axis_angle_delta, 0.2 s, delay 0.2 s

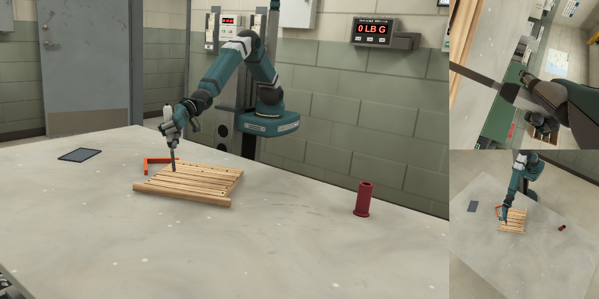R 109 -772 176, -48 -76 -44, 79 -59 15, 0, tips 65 96 79, 21 32 68, 4 33 60. Base. Camera 977 -1580 501, -57 77 -29, 79 60 6

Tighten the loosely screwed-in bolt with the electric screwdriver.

position: -5.3 -1.3 0.3; rotation: -0.45 0.81 -0.38 6.7; thumb: -0.1 0.0 0.1; index: 0.1 0.2 -0.5; middle: 0.1 0.5 -0.6
